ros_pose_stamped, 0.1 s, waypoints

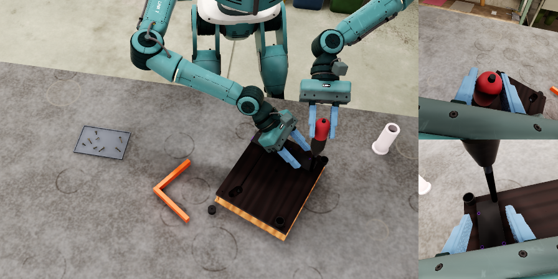R 597 67 842, 49 63 -60, 79 -61 0, 54. L 640 76 1013, 87 -16 -47, -23 -97 -8, 34. Base. Camera 1154 -239 1830, -54 6 -84, 10 100 0
right_pose: {position: {x: 0.5974, y: 0.0666, z: 0.8423}, orientation: {x: -0.802, y: -0.396, z: -0.401, w: 0.196}}
right_gripper: {position: 0.0543}
left_pose: {position: {x: 0.6397, y: 0.0762, z: 1.0129}, orientation: {x: 0.850, y: -0.118, z: 0.513, w: 0.025}}
left_gripper: {position: 0.0336}
base: {forward: 0.0000, left: 0.0000, turn_left: 0.000}

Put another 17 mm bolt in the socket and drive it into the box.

right_pose: {position: {x: 0.5967, y: 0.0656, z: 0.8426}, orientation: {x: -0.802, y: -0.396, z: -0.401, w: 0.196}}
left_pose: {position: {x: 0.6393, y: 0.0753, z: 1.0136}, orientation: {x: 0.848, y: -0.120, z: 0.516, w: 0.020}}
left_gripper: {position: 0.0096}
base: {forward: -0.0001, left: -0.0001, turn_left: 0.000}
